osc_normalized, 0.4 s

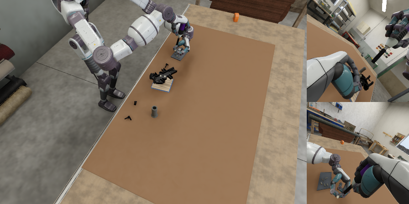R 728 45 1128, 5 13 -99, 68 72 12, 25, tips 22 38 152, 33 83 153, 9 83 153. L 704 54 938, -53 -83 -18, -84 54 1, 0, tips 25 -50 132, 29 -67 135, 9 -56 79. Base. Camera 1089 -1178 2033, -25 54 -80, 91 42 0

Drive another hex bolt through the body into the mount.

[0.011, 0.042, -0.075, -0.013, 0.028, -0.002, 0.83, 0.000, 0.000, 0.000, 0.000, 0.000, 0.000, 0.000, 0.000, 0.000, -0.006, -0.029, 0.173, -0.351, 0.258, 0.063, 0.99, 0.000, 0.000, 0.000, 0.000, 0.000, 0.000, 0.000, 0.000, 0.000, 0.000, 0.000, 0.000]
